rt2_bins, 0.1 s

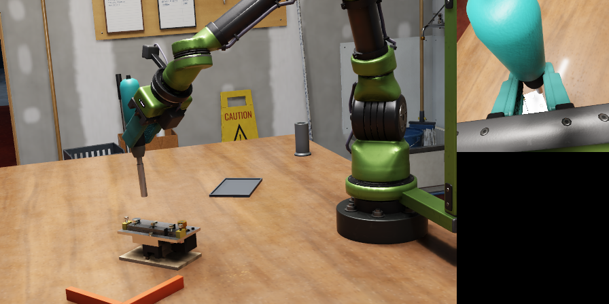R 435 -87 214, 39 -62 -68, -84 -54 1, 30. Camera 561 1185 455, -22 -95 -22, -97 24 -7

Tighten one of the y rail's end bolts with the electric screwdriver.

0 132 138 126 127 126 136 255
